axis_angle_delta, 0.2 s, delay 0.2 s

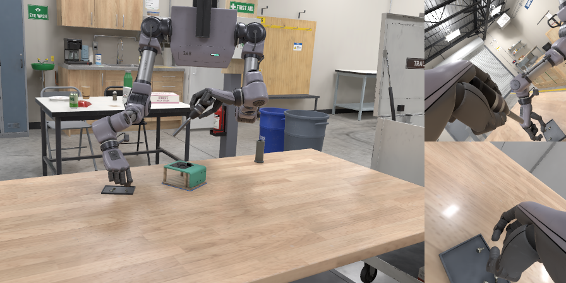R 541 -240 30, -7 6 -100, 81 58 -2, 2, tips 16 35 108, 22 59 110, 5 43 74, -11 40 66, -27 38 60. L 480 14 309, 14 -68 -72, 3 73 -68, 25, tips 15 -28 124, 22 -68 125, 5 -68 125, -12 -43 56, -28 -40 51. Base. Camera 1995 95 560, -97 -1 -23, -3 100 6

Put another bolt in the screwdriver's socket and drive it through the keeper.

right position: -0.1 0.5 0.0; rotation: 0.00 0.00 1.00 17.0; gripper: 0.2; thumb: 0.0 0.0 0.0; index: 0.0 0.0 0.0; middle: 0.0 0.0 0.0; ring: 0.0 0.0 0.0; little: 0.0 0.0 0.0
left position: 0.0 0.0 0.1; gripper: 1.0; thumb: 0.3 -2.9 -1.2; index: 0.0 1.5 -0.5; middle: -0.1 1.4 -0.6; ring: 0.0 0.1 0.1; little: 0.0 0.1 0.0
